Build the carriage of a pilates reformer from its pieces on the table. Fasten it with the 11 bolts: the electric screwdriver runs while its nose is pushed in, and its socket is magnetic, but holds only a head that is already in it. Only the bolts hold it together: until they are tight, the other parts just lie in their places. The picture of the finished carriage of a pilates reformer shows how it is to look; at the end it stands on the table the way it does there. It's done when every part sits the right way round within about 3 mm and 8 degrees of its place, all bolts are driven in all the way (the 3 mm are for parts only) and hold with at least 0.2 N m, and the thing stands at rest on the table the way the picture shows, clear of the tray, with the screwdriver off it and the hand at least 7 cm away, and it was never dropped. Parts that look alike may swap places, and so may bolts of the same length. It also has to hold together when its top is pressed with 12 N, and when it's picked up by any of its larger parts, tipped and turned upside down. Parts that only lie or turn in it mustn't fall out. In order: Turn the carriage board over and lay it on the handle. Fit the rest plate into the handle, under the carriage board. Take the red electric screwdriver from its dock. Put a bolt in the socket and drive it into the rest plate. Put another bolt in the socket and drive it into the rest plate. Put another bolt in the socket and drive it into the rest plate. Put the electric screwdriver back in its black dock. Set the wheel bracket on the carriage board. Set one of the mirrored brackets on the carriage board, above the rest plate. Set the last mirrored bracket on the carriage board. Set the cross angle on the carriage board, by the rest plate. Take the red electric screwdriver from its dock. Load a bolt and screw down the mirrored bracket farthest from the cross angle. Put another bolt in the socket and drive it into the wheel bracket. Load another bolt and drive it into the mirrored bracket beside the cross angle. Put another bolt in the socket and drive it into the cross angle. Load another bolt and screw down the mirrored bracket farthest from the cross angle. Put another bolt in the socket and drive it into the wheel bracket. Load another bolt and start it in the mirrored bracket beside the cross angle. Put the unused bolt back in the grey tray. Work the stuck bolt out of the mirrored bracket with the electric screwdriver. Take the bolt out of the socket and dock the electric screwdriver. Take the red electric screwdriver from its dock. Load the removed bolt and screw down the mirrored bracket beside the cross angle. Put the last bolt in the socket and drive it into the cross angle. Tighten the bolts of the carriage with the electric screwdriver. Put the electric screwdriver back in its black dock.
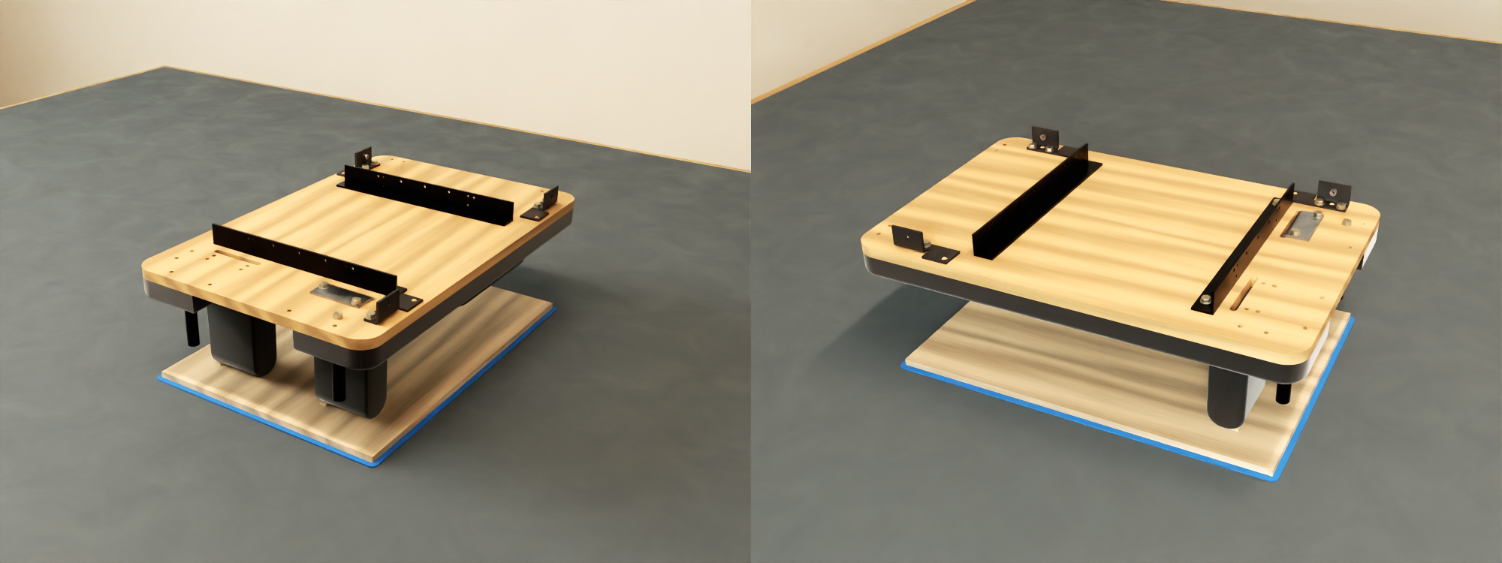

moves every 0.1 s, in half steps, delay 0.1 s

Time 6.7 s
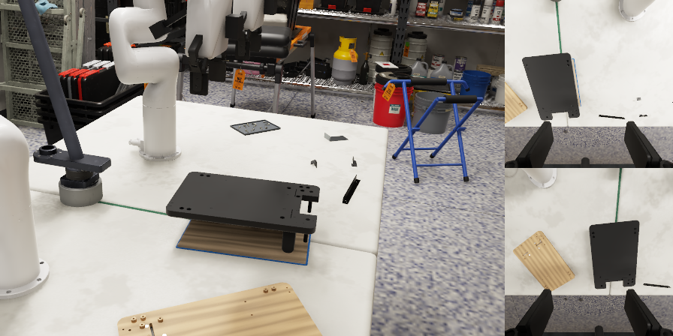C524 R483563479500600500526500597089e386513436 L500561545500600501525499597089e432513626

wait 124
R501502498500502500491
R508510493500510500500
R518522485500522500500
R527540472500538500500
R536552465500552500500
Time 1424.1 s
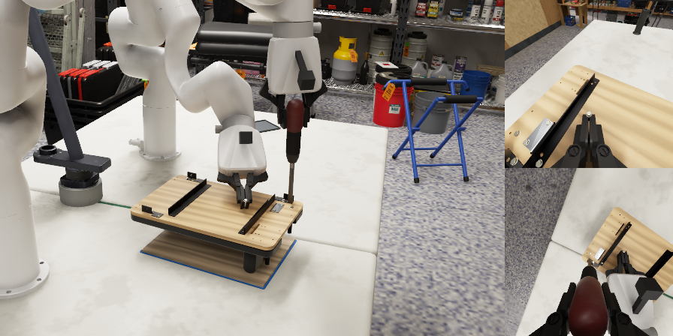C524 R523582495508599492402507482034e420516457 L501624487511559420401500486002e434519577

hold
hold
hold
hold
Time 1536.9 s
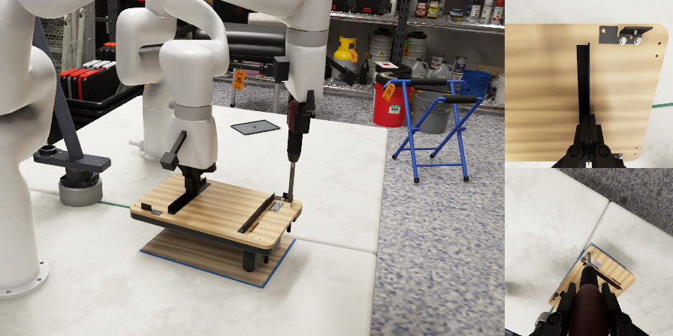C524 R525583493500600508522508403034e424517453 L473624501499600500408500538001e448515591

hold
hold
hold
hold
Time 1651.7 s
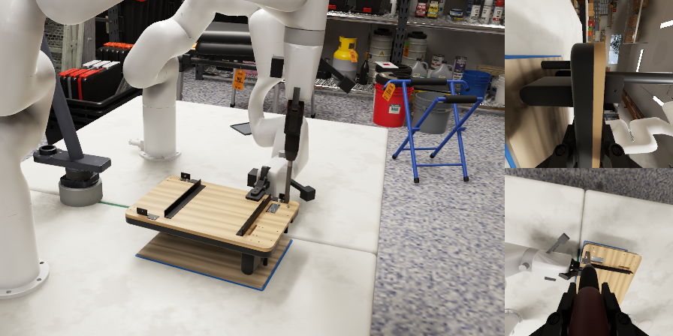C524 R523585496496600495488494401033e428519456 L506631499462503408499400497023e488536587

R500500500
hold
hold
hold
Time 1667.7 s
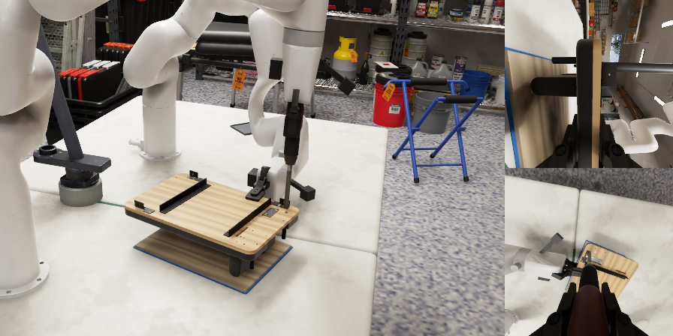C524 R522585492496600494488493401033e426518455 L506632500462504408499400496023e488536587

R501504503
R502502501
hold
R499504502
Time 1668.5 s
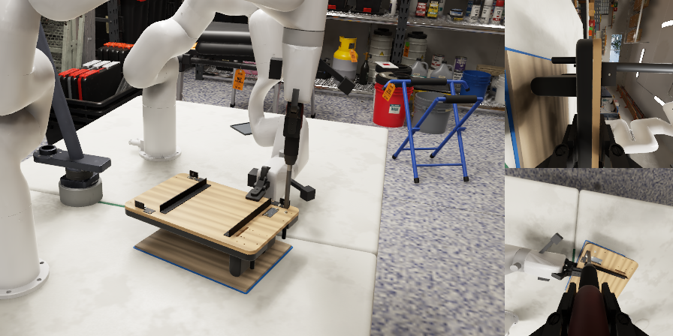C524 R522585492496600494488493401033e426518455 L506632500462503408499400497023e488536587

hold
hold
hold
hold
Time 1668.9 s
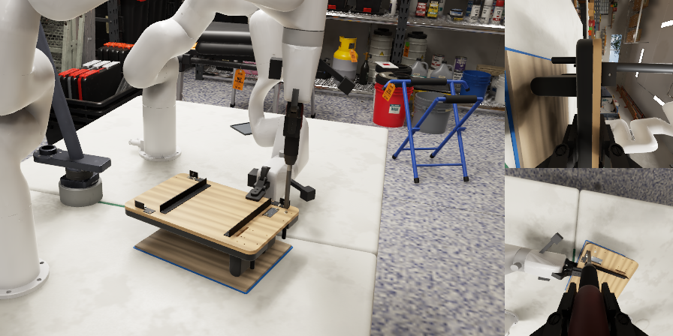C524 R522585492496600494488493401033e426518455 L506632500462504408499400497023e488536587

hold
hold
hold
hold
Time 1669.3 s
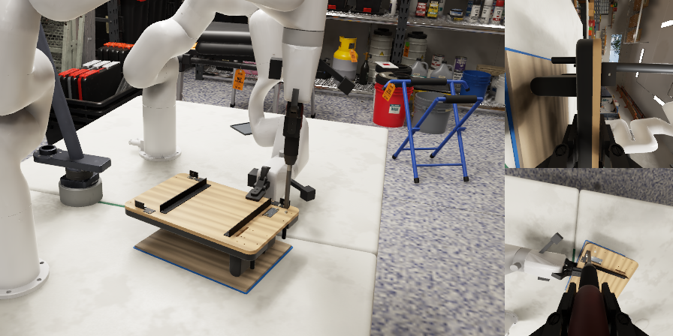C524 R522585492496600494488493401033e426518455 L506631500462504408499400496023e488536587

hold
hold
hold
hold
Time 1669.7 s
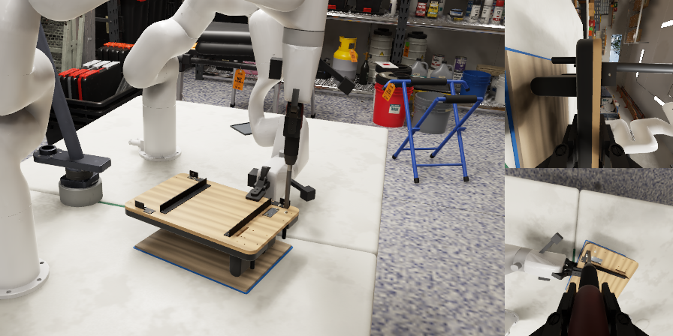C524 R522585492496600493488493401033e426518455 L506631499462504408499400496023e488536587

hold
hold
hold
R502504501
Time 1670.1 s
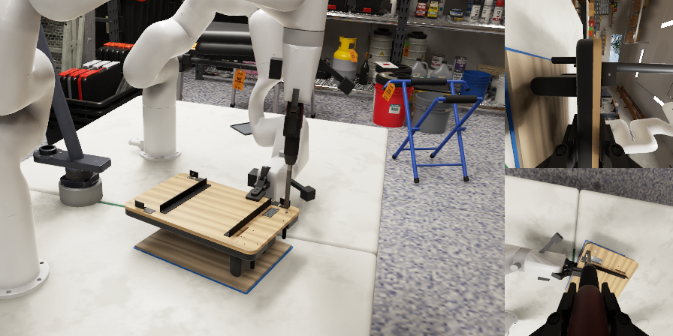C524 R522585492496600494488494401033e426518455 L506632500462504408499400496023e488536587

R502502501
hold
hold
hold
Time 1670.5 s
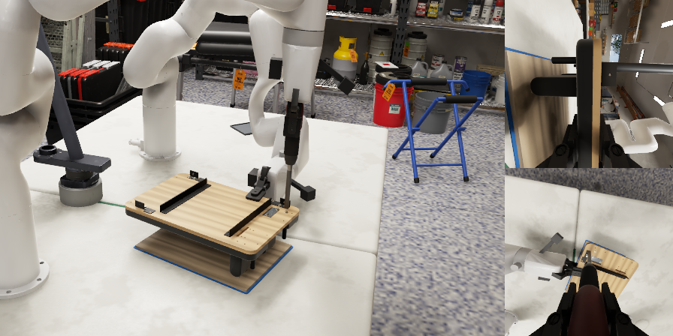C524 R522585492496600494488493401033e426518455 L507631500462503408499400497023e488536587

hold
hold
hold
hold
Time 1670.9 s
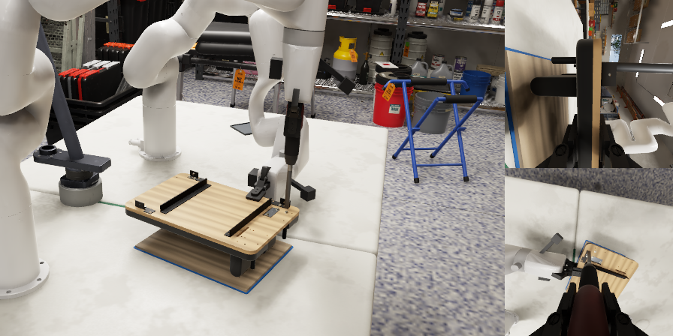C524 R522585492496600494488493401033e426518455 L507631500462504408499400496023e488536587

hold
hold
hold
hold
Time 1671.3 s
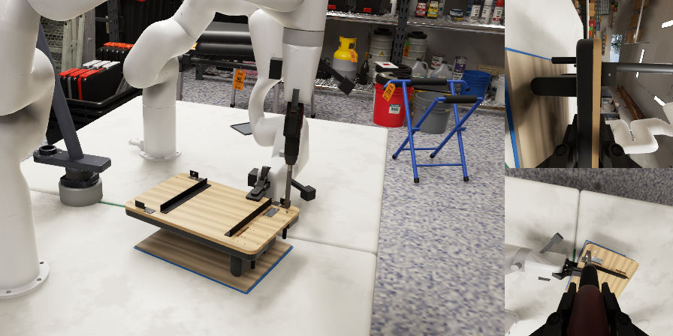C524 R522585492497600495488494401033e426518455 L507632500462503408499400497023e488536587

hold
hold
hold
hold
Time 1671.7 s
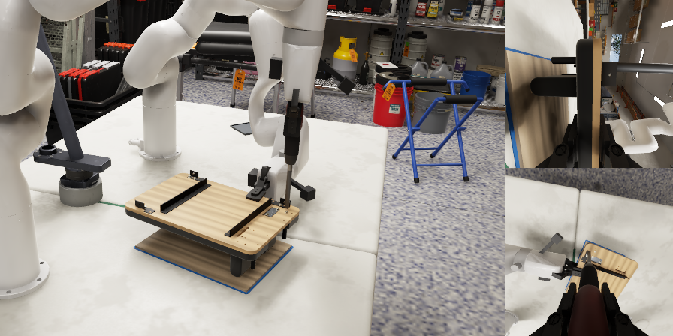C524 R522585492496600494488493401033e426518455 L507631499462504408499400496023e488536587

hold
hold
hold
hold
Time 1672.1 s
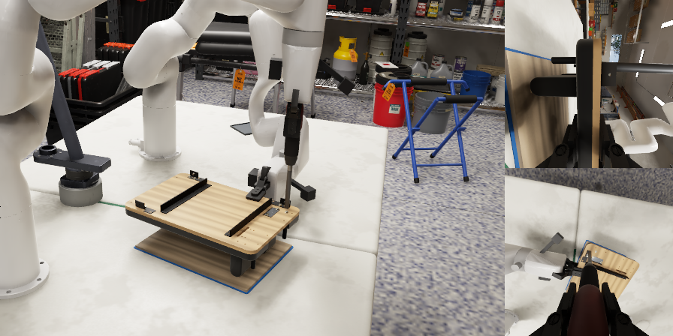C524 R522584492496600495488494401033e426518455 L507631499462504408499400496023e488536587

hold
hold
hold
hold
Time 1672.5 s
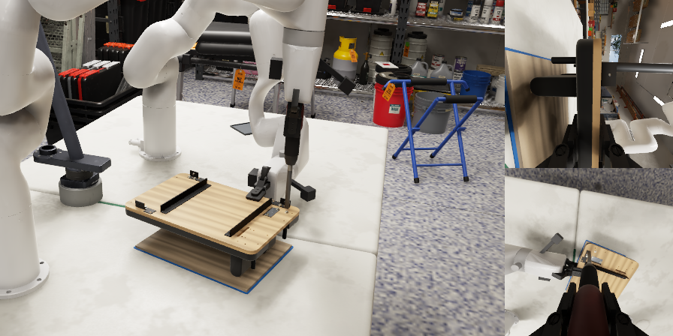C524 R522585492496600494488493401033e426518455 L507631500462503408499400497023e488536587

R501506498
R500502500
hold
R500504500
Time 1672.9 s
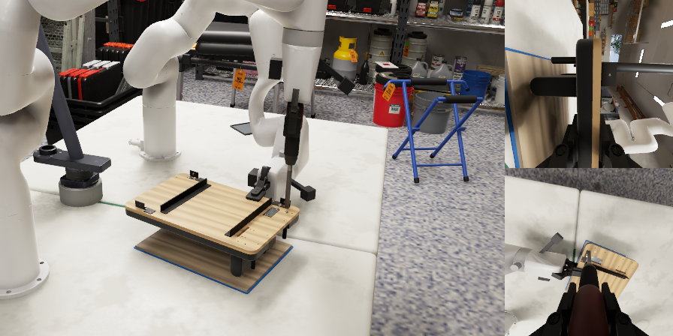C524 R522585492496600495488494401033e426518455 L507631499462504408499400496023e488536587

hold
R499502502
R498500499503496499500
R498502499504488500500
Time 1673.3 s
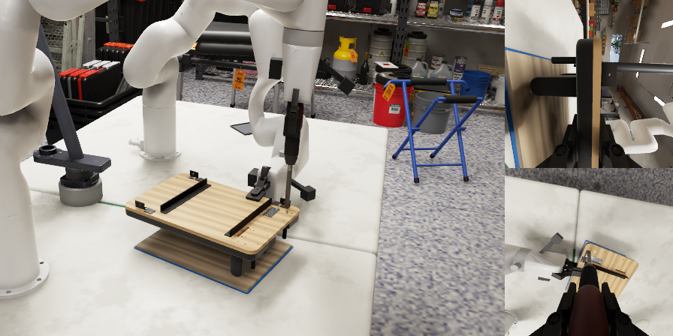C524 R522585492496600494489494401033e426518455 L507632499462504408499400496023e488536587

R498500499503480499500
R498500499503476499500
R498500499503474499500
R498500499503476499500
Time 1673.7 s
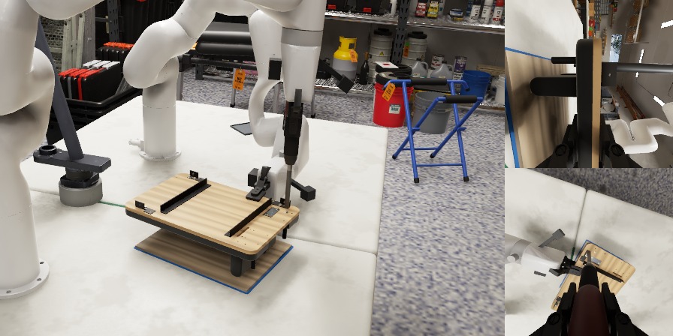C524 R522585491497600495507495400033e425518455 L507631499462504408499400496023e488536587

R497500501503476499500
R498500503502476501500
R498502499503476499500
R498500499503476499500
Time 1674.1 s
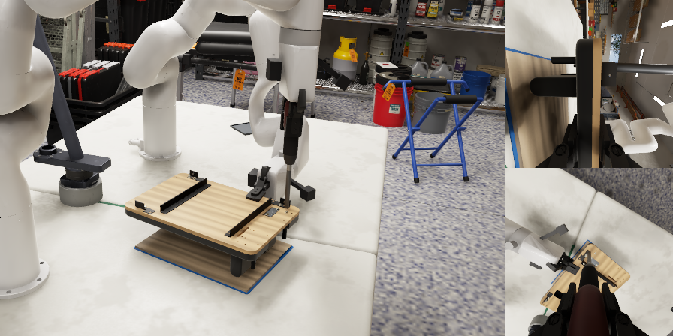C524 R522585491498600494522495403033e424517455 L506631499462504408499400497023e488536587

R496500500500476500500
R497502501503476499500
R497502501502480501500
hold
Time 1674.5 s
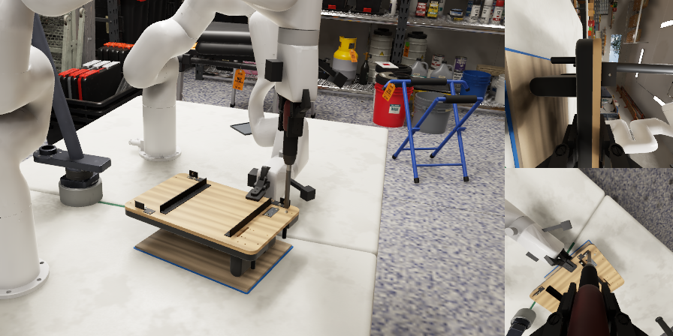C524 R521584491499600493538494408033e423517455 L506631499462503408499400497023e488536587

hold
hold
R498504499
R499502502503498499500
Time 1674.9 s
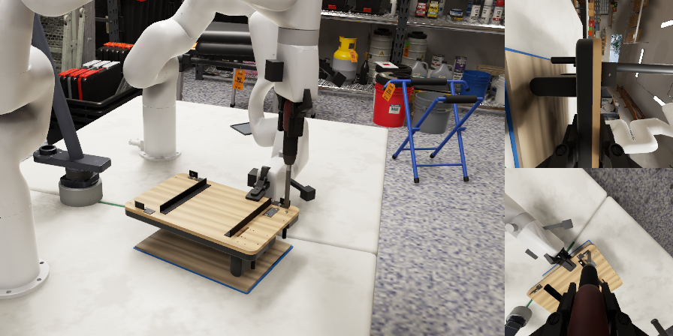C524 R521584491499600493539494408033e423517455 L506631499462503408499400497023e488536587

hold
hold
hold
hold
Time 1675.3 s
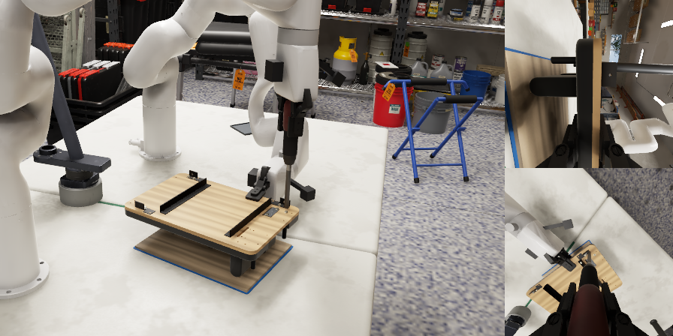C524 R521584491499600494539494408033e423517455 L506631499462503408499400497023e488536587

hold
hold
R498504499
hold
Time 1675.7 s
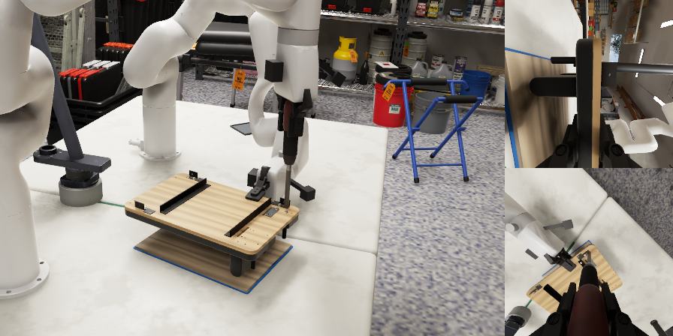C524 R521584491499600494539495408033e423517455 L506631499462504408499400496023e488536587

R498500499
hold
hold
R499502502
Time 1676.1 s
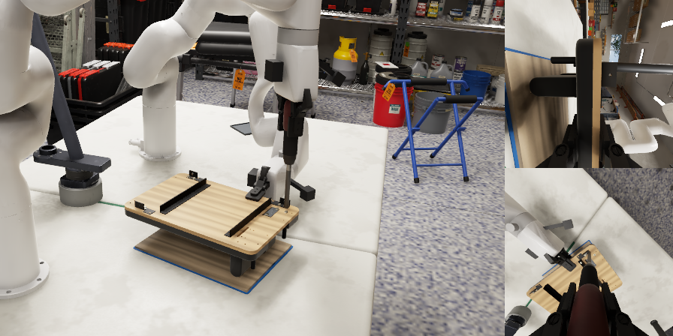C524 R521584491500600494540494408033e423517455 L506631499462504408499400497023e488536587

hold
R499504502
R500502500
hold
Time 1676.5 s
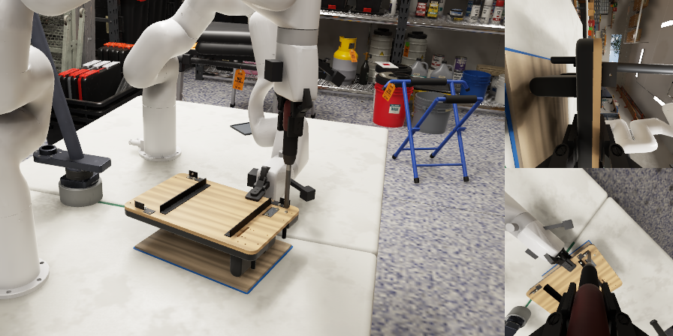C524 R521584491500600494540494408033e423517455 L506631499462503408499400497023e488536587

hold
hold
hold
hold
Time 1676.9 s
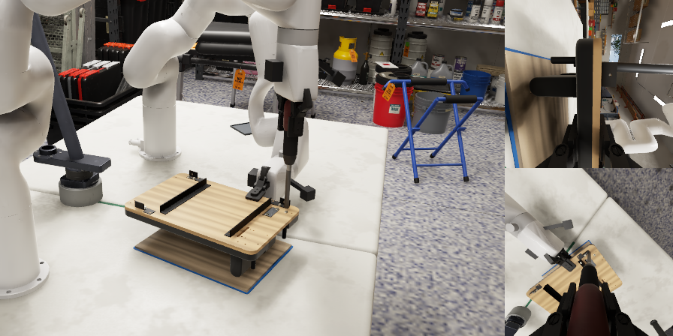C524 R521584491500600493540494408033e423517455 L506631499462504408499400496023e488536587

hold
hold
hold
hold
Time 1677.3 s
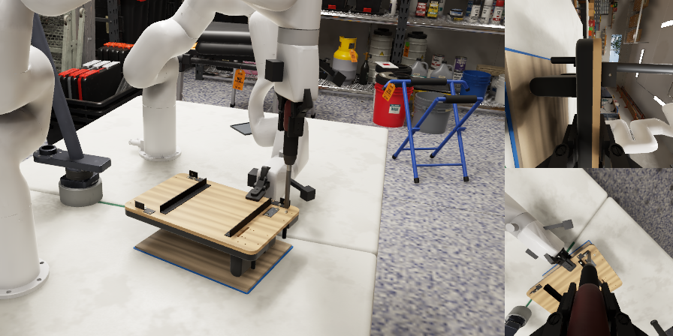C524 R521584491500600493540494408033e423517455 L506631499462503408499400497023e488536587

hold
hold
R497502501502494501500
R496502500503484502500
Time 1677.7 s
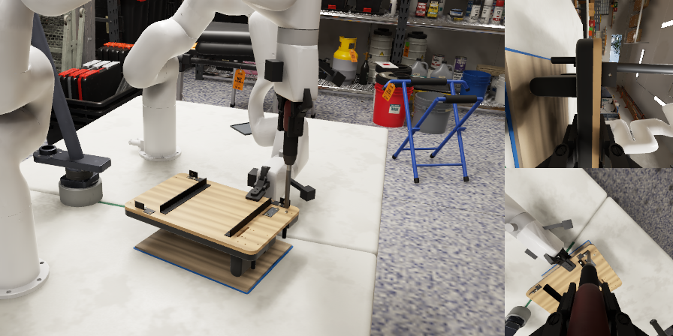C524 R521584491500600493541494409033e423517455 L506631499462504408499400497023e488536587

R496502500504478500500
R497502501502476501500
R497502501502476501500
R498504496503476502500
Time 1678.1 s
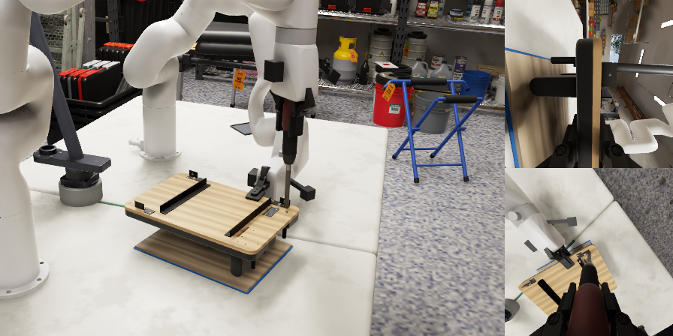C524 R521584491501600493555494417033e422516455 L506631499462503408499400497023e488536587

R497502498502476501500
R496504500502476501500
R497504498502476501500
R496506495503476499500
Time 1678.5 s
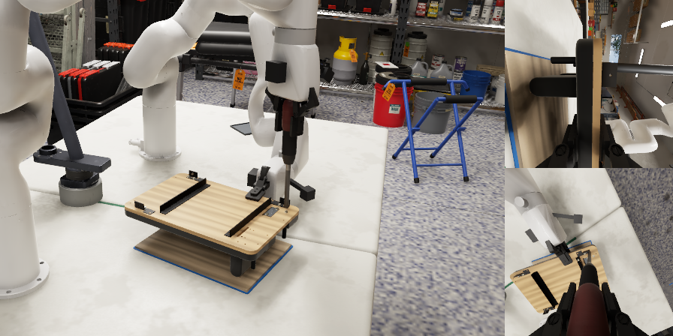C524 R521584490501600494569495428033e421516454 L506631499462503408499400497023e488536587

R494504499500476500500
R495504497502476501500
R498504496502482501500
hold
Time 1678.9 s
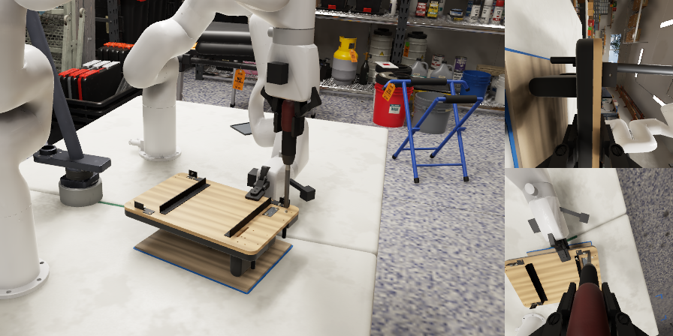C524 R521584490503600495579495439033e420515454 L506631499461503408499400497023e488536587

hold
hold
hold
hold
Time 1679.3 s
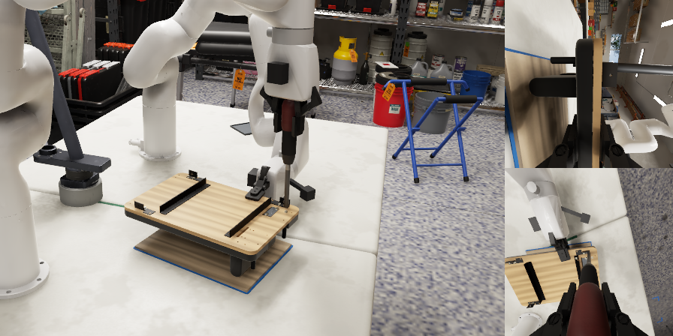C524 R521584490503600494580494440033e420515454 L506631499461504408499400496023e488536587

hold
hold
hold
hold
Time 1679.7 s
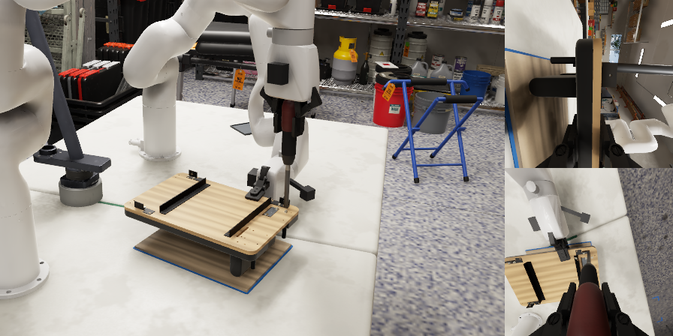C524 R521584490503600494580494440033e420515454 L506631499461503408499400497023e488536587

hold
hold
hold
hold
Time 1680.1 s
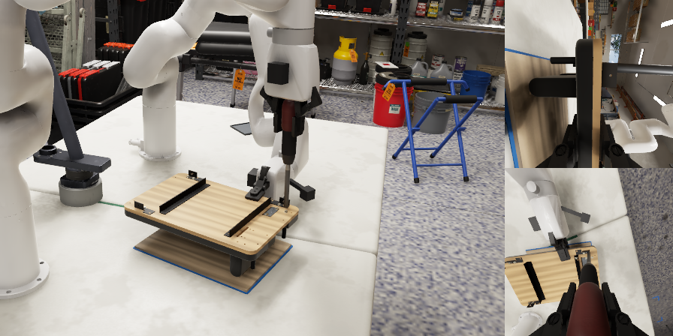C524 R521584490503600494580494440033e420515454 L506631499461503408499400497023e488536587

hold
hold
hold
hold
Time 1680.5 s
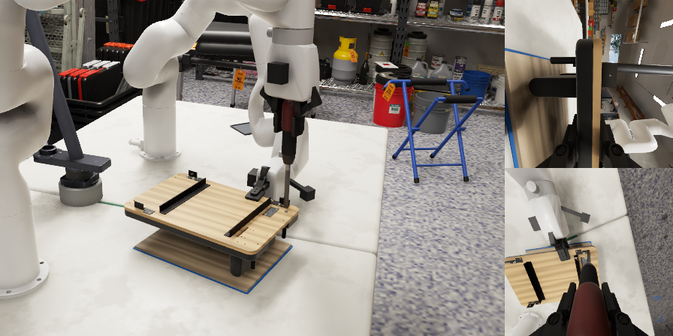C524 R521584490503600494580494440033e420515454 L506631499461503408499400497023e488536587

hold
hold
hold
hold
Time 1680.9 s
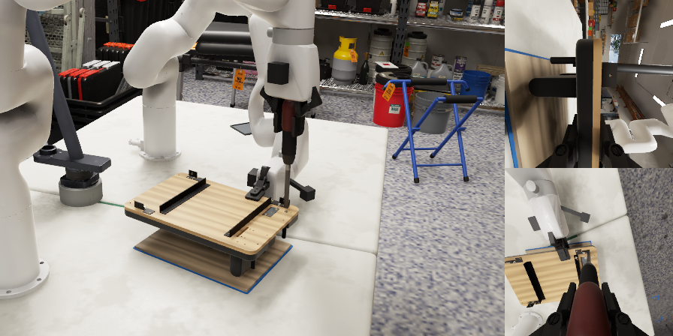C524 R521584490503600494580494440033e420515454 L506631499461503408499400497023e488536587

hold
hold
hold
hold
